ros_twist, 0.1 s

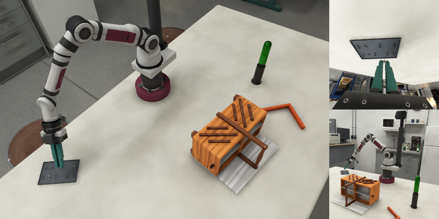R 15 -546 62, 38 -44 -82, 81 58 6, 6. Camera 645 -603 921, -44 45 -78, 77 64 -6

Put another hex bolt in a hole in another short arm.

twist: {linear: {x: 0.198, y: 0.050, z: 0.081}, angular: {x: 0.32, y: -0.42, z: -0.19}}
gripper: {position: 0.003}
